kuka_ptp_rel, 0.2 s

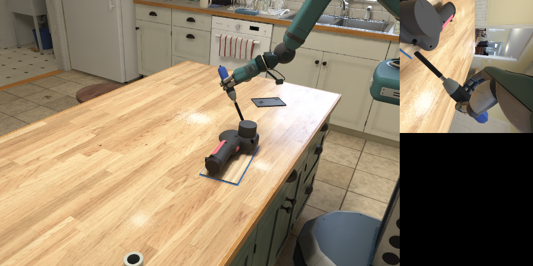R joints -27 42 114 -36 -61, 623 265 194, 72 -22 -65, 31 95 3, 26, tips 16 25 124, 23 66 125, 6 65 125. Torso joints 698. Base. Camera 78 1395 653, 45 -76 -47, -85 -52 4

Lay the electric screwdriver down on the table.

PTP_REL {A1 3.57, A2 2.42, A3 -6.02, A4 9.40, A5 7.57}
GRIP(11.0)
